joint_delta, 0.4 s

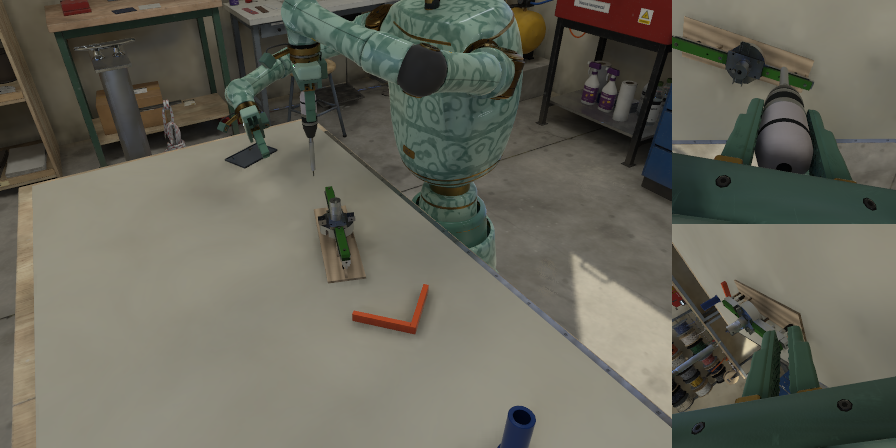R joints 72 50 -70 88 -74 69 9, 537 -150 122, -1 83 -55, -21 -54 -81, 9. L joints 119 26 -85 94 -118 126 12, 493 96 317, 0 -1 -100, -23 -97 1, 36. Torso joints 253. Base. Camera 908 1126 779, -34 -75 -57, -90 44 -5

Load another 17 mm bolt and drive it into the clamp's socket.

R527519482479429553194501 L499651498602492522439465 B500500500
